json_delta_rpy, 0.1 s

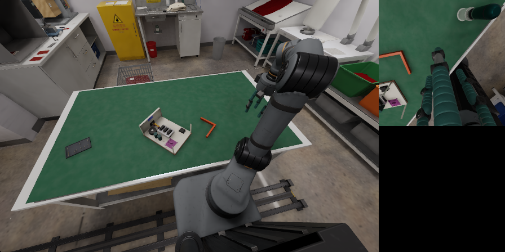R 408 -303 264, 0 1 -100, -26 -97 -1, 62. Base. Camera 12 153 770, 58 -13 -80, -22 -98 0

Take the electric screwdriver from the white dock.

{"arm": {"position": {"x": -5.1, "y": -22.3, "z": -0.1}}}
